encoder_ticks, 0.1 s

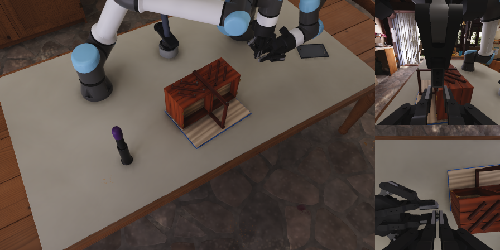R joints 48 30 64 94 90 48, 436 194 265, 0 0 -100, 0 -100 0, 5. L joints -27 1 125 53 27 15, 436 218 229, 0 -99 -13, -100 0 1, 22. Camera 1093 -509 1119, -48 27 -83, 49 87 0
2591,2390,2773,3121,3067,2592,5,1744,2064,3470,2653,2358,2218,22

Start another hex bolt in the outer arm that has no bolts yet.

2591,2390,2773,3121,3067,2592,0,1744,2065,3470,2652,2358,2217,22
